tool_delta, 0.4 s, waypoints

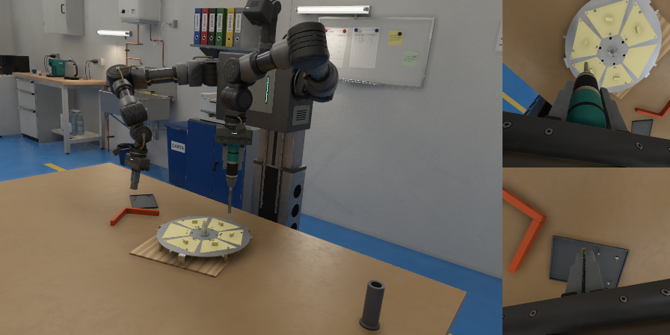R -419 522 1505, -9 99 -11, -70 1 72, 2. L -34 334 1227, 0 100 0, -100 0 -1, 36. Base. Camera 1353, 2 26 96, 100 -7 0

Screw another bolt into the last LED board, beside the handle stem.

R550430497524540434498 L473583486500501525464 B500500500
